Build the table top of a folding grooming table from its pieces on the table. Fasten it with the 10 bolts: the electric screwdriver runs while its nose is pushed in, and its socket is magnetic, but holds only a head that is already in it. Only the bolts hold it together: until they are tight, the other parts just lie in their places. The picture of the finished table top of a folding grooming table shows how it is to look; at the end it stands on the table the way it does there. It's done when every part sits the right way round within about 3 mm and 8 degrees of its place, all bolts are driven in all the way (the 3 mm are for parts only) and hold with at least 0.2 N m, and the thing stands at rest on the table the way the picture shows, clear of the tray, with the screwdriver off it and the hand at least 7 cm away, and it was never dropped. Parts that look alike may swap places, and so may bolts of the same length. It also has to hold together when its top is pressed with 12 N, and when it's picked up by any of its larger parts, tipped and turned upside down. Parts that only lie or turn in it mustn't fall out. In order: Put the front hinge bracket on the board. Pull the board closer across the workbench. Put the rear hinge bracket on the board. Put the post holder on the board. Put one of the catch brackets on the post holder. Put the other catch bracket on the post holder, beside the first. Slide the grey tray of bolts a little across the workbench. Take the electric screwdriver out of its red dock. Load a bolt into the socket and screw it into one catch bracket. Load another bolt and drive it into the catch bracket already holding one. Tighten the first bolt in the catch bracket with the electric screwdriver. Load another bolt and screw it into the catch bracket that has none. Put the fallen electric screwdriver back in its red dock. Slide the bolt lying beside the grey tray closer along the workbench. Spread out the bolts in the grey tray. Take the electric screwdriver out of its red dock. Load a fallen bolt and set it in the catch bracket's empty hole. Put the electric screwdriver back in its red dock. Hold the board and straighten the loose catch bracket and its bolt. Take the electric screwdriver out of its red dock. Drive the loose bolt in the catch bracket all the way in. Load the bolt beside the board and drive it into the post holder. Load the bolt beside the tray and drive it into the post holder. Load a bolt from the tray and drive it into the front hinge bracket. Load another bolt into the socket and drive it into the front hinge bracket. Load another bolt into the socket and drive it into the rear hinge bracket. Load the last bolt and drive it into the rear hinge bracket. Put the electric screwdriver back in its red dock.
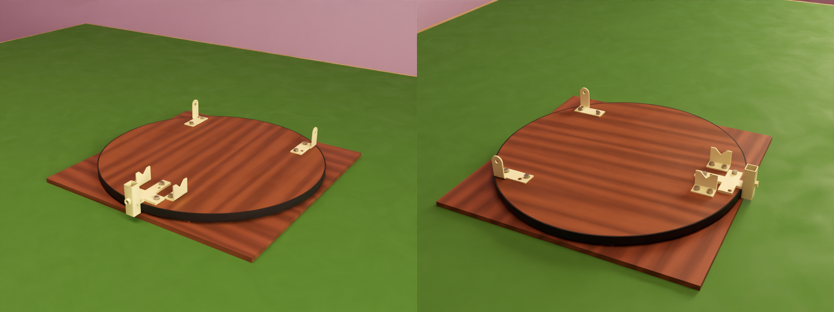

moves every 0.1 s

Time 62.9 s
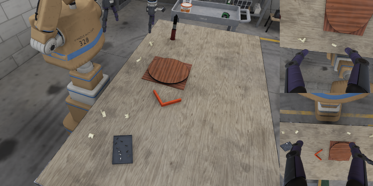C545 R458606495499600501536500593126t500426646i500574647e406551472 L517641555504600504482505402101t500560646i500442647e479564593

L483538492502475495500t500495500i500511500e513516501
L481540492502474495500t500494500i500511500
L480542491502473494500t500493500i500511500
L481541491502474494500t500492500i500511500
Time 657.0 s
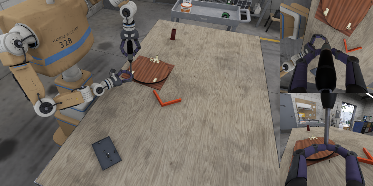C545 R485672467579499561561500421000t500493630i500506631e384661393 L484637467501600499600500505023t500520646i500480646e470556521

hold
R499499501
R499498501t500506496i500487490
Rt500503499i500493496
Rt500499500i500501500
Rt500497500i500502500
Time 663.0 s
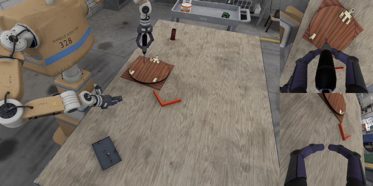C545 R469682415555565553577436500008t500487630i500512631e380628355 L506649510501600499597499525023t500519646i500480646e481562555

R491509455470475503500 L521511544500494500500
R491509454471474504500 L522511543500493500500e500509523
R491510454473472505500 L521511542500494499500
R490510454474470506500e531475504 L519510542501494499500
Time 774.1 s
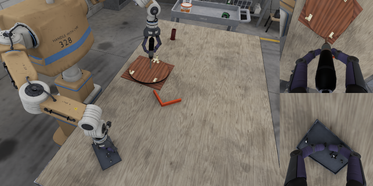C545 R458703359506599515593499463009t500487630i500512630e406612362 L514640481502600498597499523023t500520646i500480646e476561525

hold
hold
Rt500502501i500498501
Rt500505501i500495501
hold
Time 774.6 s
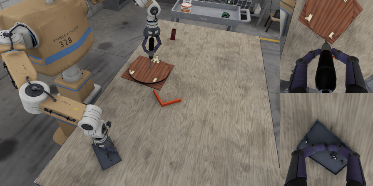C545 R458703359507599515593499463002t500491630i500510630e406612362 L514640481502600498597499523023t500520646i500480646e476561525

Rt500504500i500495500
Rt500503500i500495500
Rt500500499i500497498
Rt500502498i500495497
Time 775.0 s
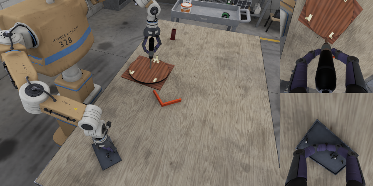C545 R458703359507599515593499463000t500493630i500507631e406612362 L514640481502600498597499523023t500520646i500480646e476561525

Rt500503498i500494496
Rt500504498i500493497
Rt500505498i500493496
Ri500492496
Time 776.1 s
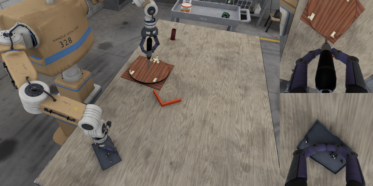C545 R458702359507599515593499463000t500493629i500506630e406612361 L510639479502600498597499525023t500520646i500480646e476560526

R499482510502501498500t500507495e493491492 L463495484500496500500
R500480517504502496500 L457494481500495501500
R503481525506503493500 L459494483500495501500e491492490
R504485532509505491500 L464495486500496501500
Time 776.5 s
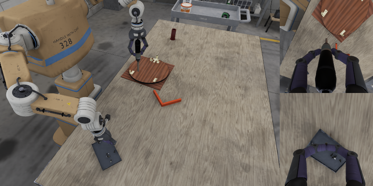C545 R459695366513597519591495460000t500493629i500506630e400609356 L493638470502600498595498532023t500520646i500480646e472557523

R505488537510506489500t500506496i500489493 L473496491500497501500
R506491541511506489500t500503498i500493496 L483498495
R506491542512505488500t500502499i500496498 L493498499499499500500
R507492542513505488500 L497498501
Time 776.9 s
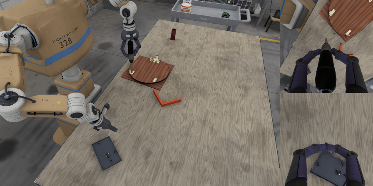C545 R462691383531590532586488451000t500493629i500506630e390613352 L485637467502600498594499535023t500520646i500480646e471556522

R507493541513506488500
R508494542514506488500
R508494541513505489500i500495497
R507493542513505489500 L500498502
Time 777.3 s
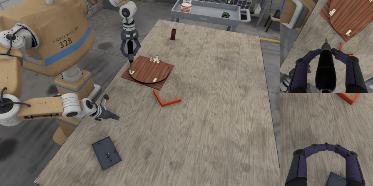C545 R465688398546578543580485442000t500493630i500506630e383620352 L485637467502600498594499535023t500520646i500480646e471556522

R508493543514505488500
R508493542514504488500e494520507
R508494542514504488500
R508494542514505489500
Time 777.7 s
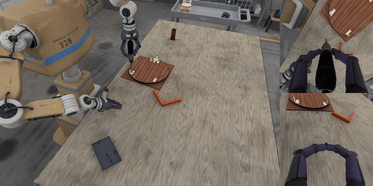C545 R470685419561557555573486433000t500493630i500506630e380629355 L485637467502600498594499535023t500520646i500480646e471556522

R508494542514504489500
R508493540514504489500
R508493541514504489500
R508494542514503489500
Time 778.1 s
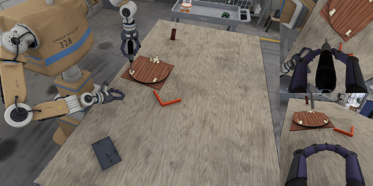C545 R473682437572535561567490426000t500493629i500506630e379641363 L485637467502600498594499535023t500520646i500480646e471556522

R508494543514503489500e506529530
R508493543513503489500
R509494541512503490500
R510496540512502492500
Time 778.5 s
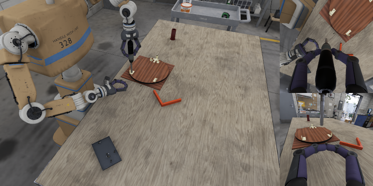C545 R477679453577513563564495423000t500493629i500506630e381653377 L485637467502600498594499535023t500520646i500480646e471556522

R512497535509501494500
R515497527506501496500
R514498520503501497500
R511498514
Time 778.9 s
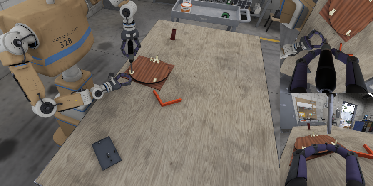C545 R484678467579499562562500421000t500493629i500506630e386659391 L485637467502600498594499535023t500520646i500480646e471556522

R506498507500500500500
R502499503
hold
R499498501
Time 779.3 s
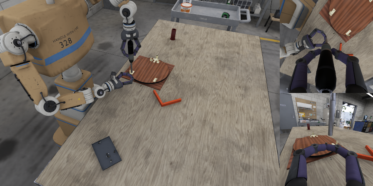C545 R485678469579499562562500421000t500493629i500506630e388660392 L485637467502600498594499535023t500520646i500480646e471556522

hold
hold
hold
hold
hold
hold
hold
hold
hold
hold
hold
hold
hold
hold
hold
hold
hold
hold
hold
hold
hold
Li500535482
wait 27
R500497499
R501493497
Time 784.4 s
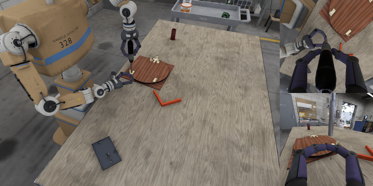C545 R485678469578499562562500421000t500493629i500506630e388659392 L485637467502600498594499535023t500520646i500480646e471556522

R502490496
R502490496
R502491497
R500493498
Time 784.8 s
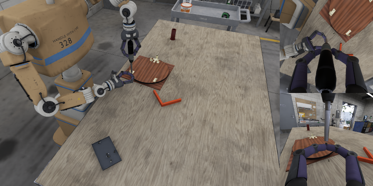C545 R487674467579499562562500421000t500493629i500506630e388658390 L485637467502600498594499535023t500520646i500480646e471556522

R499494500
R499495501e504497498
R500496501500504499500
R499497501500511499500
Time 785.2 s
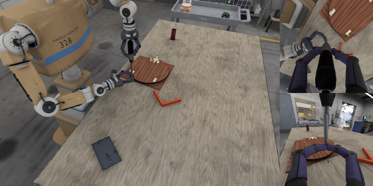C545 R487672467580498560560500420000t500493629i500506630e388658390 L485637467502600498594499535023t500520646i500480646e471556522

R498497502500516500500
R498498503500517500500
Rt500503498i500495497
R499499500500497500500t500504498i500494497
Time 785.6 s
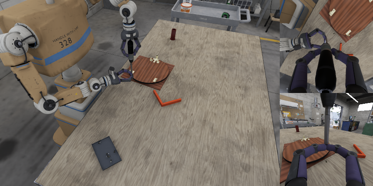C545 R487672467590498543543500410000t500493630i500506630e383663399 L485637467502600498594499535023t500520646i500480646e471556522

R500499498500487500500i500493496
R501499498500483500500t500505497
R501499499500482500500i500492495
R500498500500482500500t500506496i500491494
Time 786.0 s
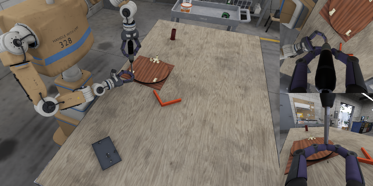C545 R487672467580498559559500420000t500493630i500506630e389658390 L485637467502600498594499535023t500520646i500480646e471556522

R499498500500482500500i500490494
R499499500500482500500t500507496i500489493
R499499499e516488493
R499499499500504501500t500507495i500488492
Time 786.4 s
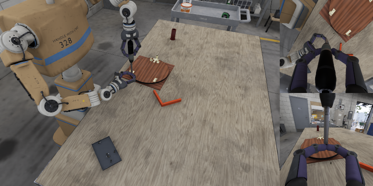C545 R487672467563498578578500437000t500494630i500506631e396652385 L485637467502600498594499535023t500520646i500480646e471556522

R498498500500510500500
R498498502t500507495
R500498502500502500500t500505497i500490494
Rt500503498i500494496
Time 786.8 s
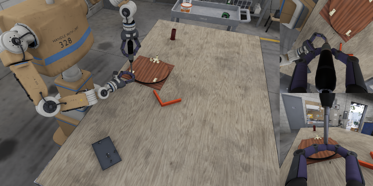C545 R487672467569498572572500431000t500494630i500506630e393654386 L485637467502600498594499535023t500520646i500480646e471556522

R499499500t500502498i500496497
hold
Ri500495497
Rt500503498
Rt500504498i500494496
Ri500493496
Rt500505497i500492495
hold
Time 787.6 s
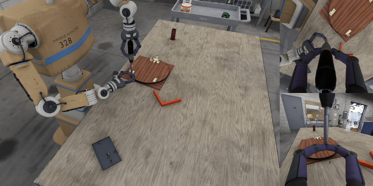C545 R487672467570498572572500430000t500493630i500505630e393654386 L485637467502600498594499535023t500520646i500479646e471556522

R500499501t500506497i500491494
R500500501t500506496i500490493
R499502501t500507496i500489493 L498498501500499500500
R498504502500502500500t500507495i500488492 L498498502500498500500
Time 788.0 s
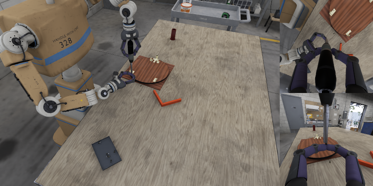C545 R487673467570498572572500430000t500494630i500506630e393654386 L485637467502600498594499535023t500520646i500480646e471556522

R497506503500505500500 L499498502500495500500
R496508505500508500500 L499498502500489500500e498499499
R496508505500509500500 L498498502500484500500e496496499
R497505504500506500500t500505497i500491494 L498498503500483500500
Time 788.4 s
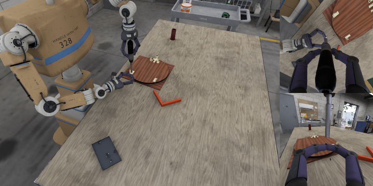C545 R486677468577498564564500423000t500494630i500506630e389659391 L485637468502600498587499549023t500520646i500480646e470555522

R498501503499503500500t500502499i500495497 L498498503500482500500
L499498503500481500500
R499499501500501500500 L499498502500483500500e500500499
Rt500503498 L499498502500486500500e497496499
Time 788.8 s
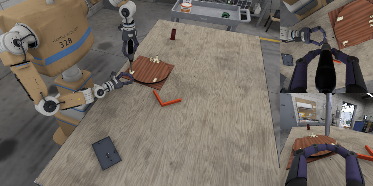C545 R486678469579499562562500421000t500493630i500506631e388659392 L485637468502600499569499572023t500520646i500479646e471555522

Ri500494496 L498498501500491500500
Rt500504497i500493495 L498498501500496500500
Ri500492495 L499498501
Rt500504498i500493496
Rt500503499i500495497
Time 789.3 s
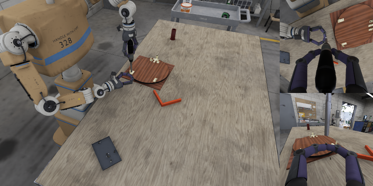C545 R486678469579499562562500421000t500494630i500505631e388659392 L485637468502600499564499577023t500520646i500480646e470555522

hold
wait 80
R500495501
R500491501500501500500
R499490501500502500500
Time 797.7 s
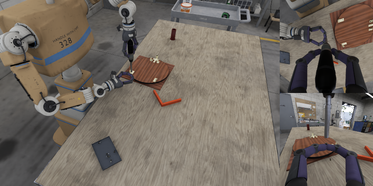C545 R486676469579499561561500421000t500494630i500506631e388659392 L485637468502600499564499576023t500520646i500480646e470555522

R499490501500502500500
R500491501
R500492501
R499495500
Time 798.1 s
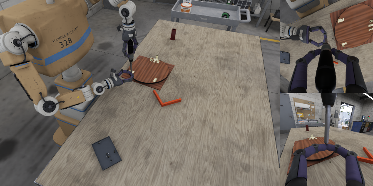C545 R486673469580499560560500420000t500494630i500506631e387659392 L485637468502600499564499576023t500520646i500480646e470555522

R499496500
R499497501500494499500
R500498501500487499500t500502499
R500498500500484500500i500494496
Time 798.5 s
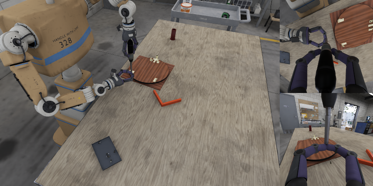C545 R486672469576498565565500424000t500494630i500506631e390657389 L485637468503600499564499576023t500520646i500480646e470555522

R500498500500484500500e522483487
R499499500500494500500
R499499500500508500500
R498498501500515500500t500503498i500493495
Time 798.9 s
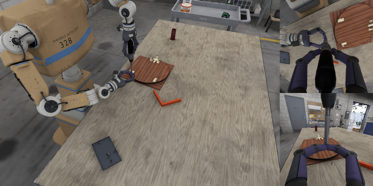C545 R486672469567498574574500433000t500494630i500506631e393655387 L485637468502600499564499576023t500520646i500479646e470555522

R499498502499517500500
R499498502500518500500t500504498i500492494
R499499502500518500500i500491494
R498499502500518500500t500505497i500490493
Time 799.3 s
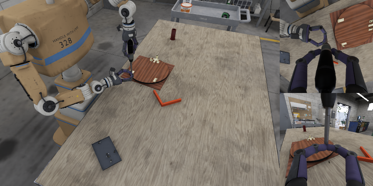C545 R486672469585498552552500415000t500494629i500505631e385661395 L485637468503600499564499576023t500520646i500479646e470555522

R497499502500517500500
R498499500500506500500t500505497i500489492
R499499499500493500500i500488492e509493484
R500499499500491500500t500506497i500487491
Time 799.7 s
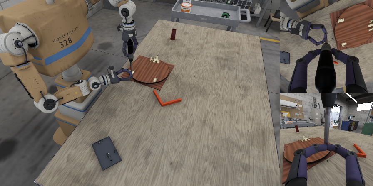C545 R486672469590498543543500410000t500495629i500505631e383663399 L485637469502600499564499576023t500520646i500479646e470555522

R500499500500496500500t500506496i500487490
hold
hold
R499499501
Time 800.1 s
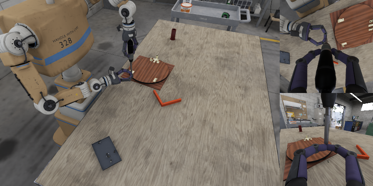C545 R486672469588498548548500412000t500495629i500505631e384662397 L485637468502600499564499576023t500520646i500479646e470555522

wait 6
Rt500506497
Ri500486490
R499500501
R499502501500499500500
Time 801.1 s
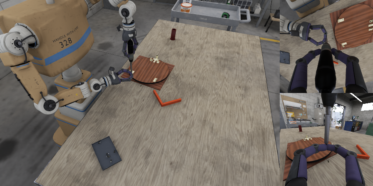C545 R486673469588498548548500412000t500495629i500505631e384662397 L485637468502600499564499576023t500520646i500479646e470555522

R499503500500497500500 L499498501499502500500
R500506499500494500500 L499498500499506500500
R499509500500490500500 L498498500500511500500e497497498
R499508500500489500500 L498498500500515500500
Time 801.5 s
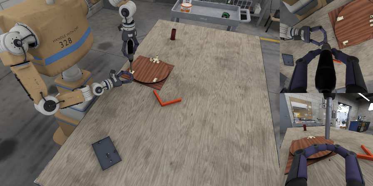C545 R486676469582498557557500418000t500494629i500505631e386661394 L485637468502600498573499568023t500520646i500479646e470554522

R498506499500492500500 L498498500500516500500
R499503500 L499498500500517500500
Rt500507495i500488491 L499497500500518500500
R499498501500499500500 L499497501500518500500
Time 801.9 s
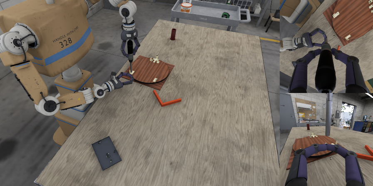C545 R486678469579498561561500421000t500494629i500505631e388659392 L485637468502600498587499550023t500520646i500479646e469553522

L499498500500518500500
L499499500499518500500
L499498501499517500500
L499498501500515500500
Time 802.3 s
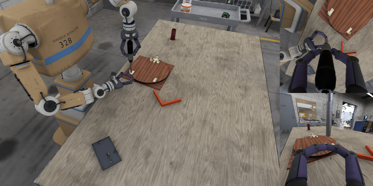C545 R486678469578498562562501422000t500495629i500505631e388659392 L485637468501600497598500522023t500520646i500479646e468552523

L499498501500513499500
L499498500500508499500
L500498501500503500500
hold
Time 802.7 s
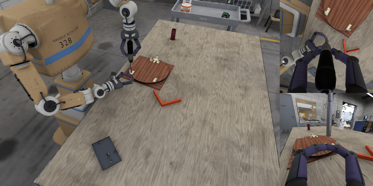C545 R486678469578498562562500422000t500495629i500505631e388659392 L485637468501600497599499512023t500520646i500479646e468552522

L499498501
hold
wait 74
R500497500500501500500
R500494499500502500500
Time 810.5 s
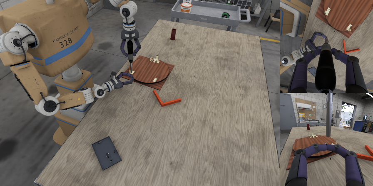C545 R486677469579498562562501421000t500495629i500505631e388659392 L485637468501600497599500512023t500520646i500479646e468552522

R499491498500503500500
R500489498499504500500
R500490499500504500500
R499491500
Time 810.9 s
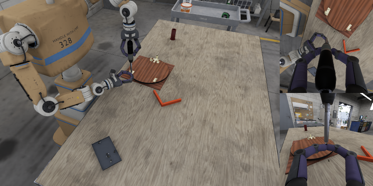C545 R486673468582499557557501418000t500495629i500505631e387660392 L485637468501600497599500512023t500520646i500479646e468552522

R499494500
R500495500499500499500
R500497501499503499500
R499497502500509499500
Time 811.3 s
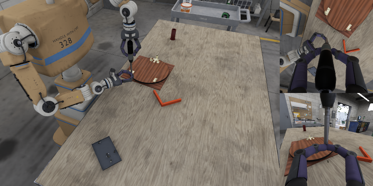C545 R486672467584498554554500416000t500495629i500505631e386660392 L485637467501600497599499512023t500520646i500479646e468552522

R498497503501515500500
R498497502500517500500
R499498501500512500500
R499500500500499500500e504498496
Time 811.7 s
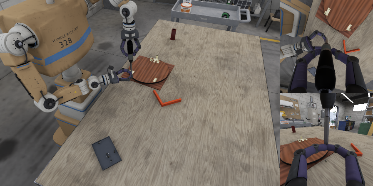C545 R486672468592498538538500408000t500495629i500505631e381665402 L485637468501600497599499512023t500520646i500479646e468552522

R500500499500488500500
R501500499500483500500
R500499499500482500500
R499499500500482500500
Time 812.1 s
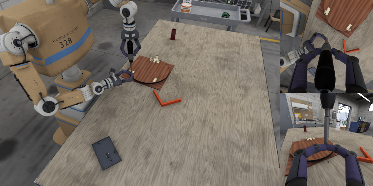C545 R486672468581498559559500419000t500495629i500505631e387660392 L485637467501600497599499512023t500520646i500479646e468552522

R499499501500482500500
R499500500500482500500
R499499499500487501500i500488492
R499499500499501501500
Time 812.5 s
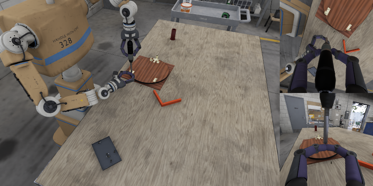C545 R486672467568498573573500432000t500495629i500504630e393654386 L485637467501600497599499512023t500520646i500479646e468552522

R499499501499510500500
hold
R499498501
R500499501500501500500
